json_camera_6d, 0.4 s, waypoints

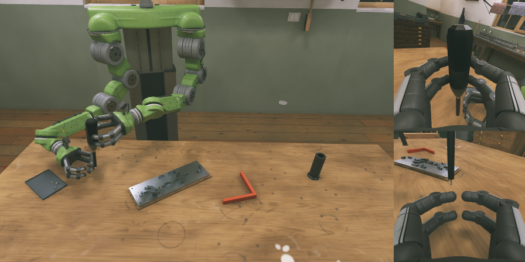R -423 158 957, 81 53 -26, -51 41 -76, 7, tips 18 -11 131, 18 11 131, -18 11 131, -18 -12 131. L -355 17 840, -71 43 -55, -69 -58 44, 27, tips 18 21 146, 18 -22 146, -18 -22 145, -18 21 146. Base. Camera 717, 1 -84 -55
{"right": {"position": [-0.423, 0.158, 0.957], "rotation": [0.291, -0.745, -0.601, -0.508, 0.412, -0.757], "gripper": 0.007, "thumb": [0.018, -0.011, 0.131], "index": [0.018, 0.011, 0.131], "middle": [-0.018, 0.011, 0.131], "ring": [-0.018, -0.012, 0.131]}, "left": {"position": [-0.355, 0.017, 0.840], "rotation": [0.127, -0.696, -0.707, -0.688, -0.575, 0.443], "gripper": 0.027, "thumb": [0.018, 0.021, 0.146], "index": [0.018, -0.022, 0.146], "middle": [-0.018, -0.022, 0.145], "ring": [-0.018, 0.021, 0.146]}, "base": [0.000, 0.000, 0.000]}

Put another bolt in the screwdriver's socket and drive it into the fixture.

{"right": {"position": [-0.444, 0.155, 0.948], "rotation": [0.613, -0.735, -0.291, -0.252, 0.167, -0.953], "gripper": 0.009, "thumb": [0.018, -0.012, 0.131], "index": [0.018, 0.012, 0.131], "middle": [-0.018, 0.011, 0.131], "ring": [-0.018, -0.012, 0.131]}, "left": {"position": [-0.272, 0.019, 0.844], "rotation": [0.079, -0.715, -0.695, -0.792, -0.468, 0.392], "gripper": 0.012, "thumb": [0.018, -0.009, 0.131], "index": [0.018, 0.022, 0.120], "middle": [-0.017, 0.021, 0.120], "ring": [-0.018, -0.020, 0.122]}, "base": [0.000, 0.000, 0.000]}
